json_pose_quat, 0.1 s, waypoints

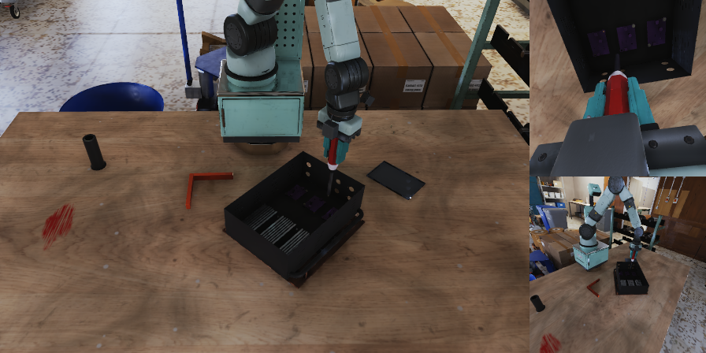R 341 184 207, 0 0 -100, -69 -72 0, 27. Camera 1176 1 897, -74 1 -67, 1 100 0
{"arm": {"position": [0.341, 0.184, 0.207], "rotation": [0.002, 0.929, -0.371, 0.001], "gripper": 0.027}}

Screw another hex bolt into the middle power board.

{"arm": {"position": [0.341, 0.186, 0.194], "rotation": [0.001, 0.936, -0.353, 0.002], "gripper": 0.000}}
